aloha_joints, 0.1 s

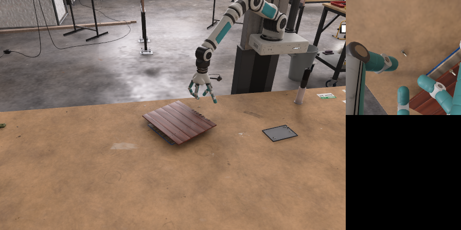R joints 57 54 75 0 49 15, 417 -554 78, 2 -3 -100, 30 -95 3, 40, tips 0 -25 139, 106 -34 135, 17 24 141, -18 24 141, -106 -34 135. Torso joints 672. Base. Camera 1743 -894 864, -82 11 -56, 14 99 0
[1.000, 0.946, 1.304, 0.000, 0.858, 0.265, 0.26, 0.000, -0.025, 0.139, 0.106, -0.034, 0.135, 0.017, 0.024, 0.141, -0.018, 0.024, 0.141, -0.106, -0.034, 0.135, 0.672, 0.000, 0.000, 0.000]

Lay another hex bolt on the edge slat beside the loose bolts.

[0.999, 0.945, 1.304, -0.001, 0.858, 0.267, 0.46, 0.000, -0.045, 0.146, 0.113, -0.037, 0.129, 0.026, 0.036, 0.147, -0.026, 0.035, 0.147, -0.113, -0.037, 0.129, 0.672, 0.000, 0.000, 0.000]
